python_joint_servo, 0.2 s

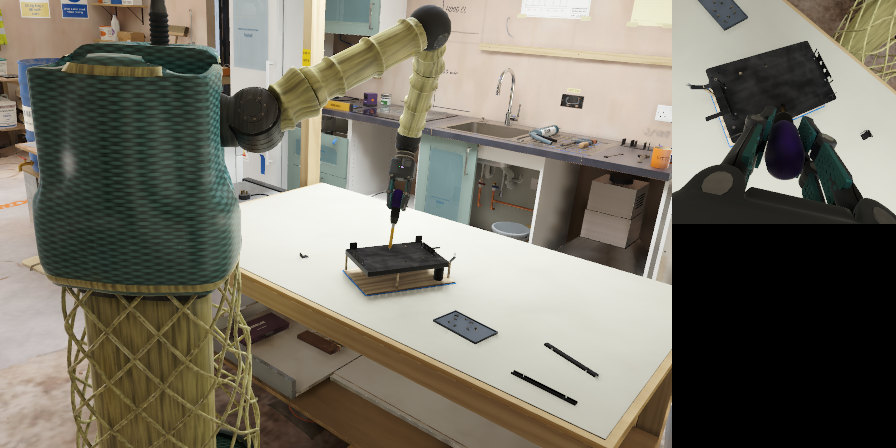R joints 143 53 -8 101 133 68 14, 507 -608 211, -46 12 -88, 25 97 0, 32. Torso joints 753. Base. Camera -1364 -474 800, 94 3 -34, 5 -100 4
arm.servo_j([2.499, 0.922, -0.139, 1.755, 2.328, 1.180, 0.244])
arm.gripper.move(0.032)
torso.move(0.753)
base.move(0.000, 0.000, 0.000)

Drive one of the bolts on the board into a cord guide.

arm.servo_j([2.506, 0.899, -0.168, 1.766, 2.351, 1.146, 0.361])
arm.gripper.move(0.000)
